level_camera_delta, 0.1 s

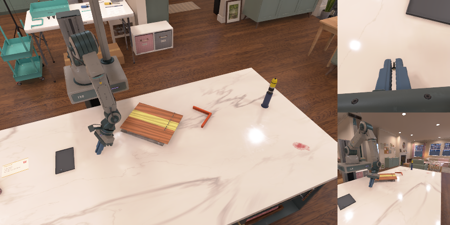R -380 975 700, -42 83 -37, -65 1 76, 6. Base. Camera 1047, -1 70 71, 100 1 0

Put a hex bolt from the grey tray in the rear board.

R552499515512495486494 B500500500
